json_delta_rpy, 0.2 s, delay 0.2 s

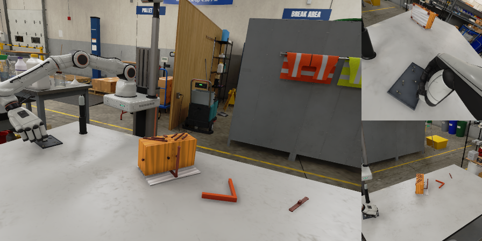R 692 66 14, -24 -3 -97, -6 100 -2, 0, tips 24 53 154, 26 81 157, 9 62 105, -14 57 94, -30 55 85. Base. Camera 1133 1188 503, -81 -51 -30, -55 83 10

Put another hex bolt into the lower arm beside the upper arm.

{"arm": {"position": {"x": -2.5, "y": -0.2, "z": -0.1}, "rotation": {"roll": 0.7, "pitch": 0.1, "yaw": -0.5}}}
